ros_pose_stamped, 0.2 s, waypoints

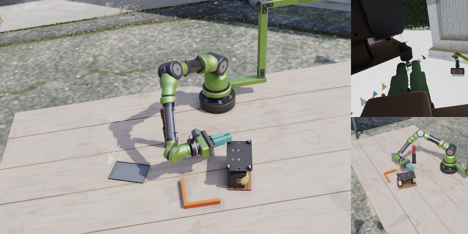R 384 -31 134, -21 98 -2, -98 -21 4, 8. Camera 1516 -245 1210, -77 2 -64, 11 99 -11
pose: {position: {x: 0.3837, y: -0.0306, z: 0.1337}, orientation: {x: -0.548, y: 0.460, z: 0.551, w: 0.429}}
gripper: {position: 0.0082}

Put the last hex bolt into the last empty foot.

pose: {position: {x: 0.3837, y: -0.0306, z: 0.1317}, orientation: {x: -0.548, y: 0.458, z: 0.553, w: 0.429}}
gripper: {position: 0.0000}
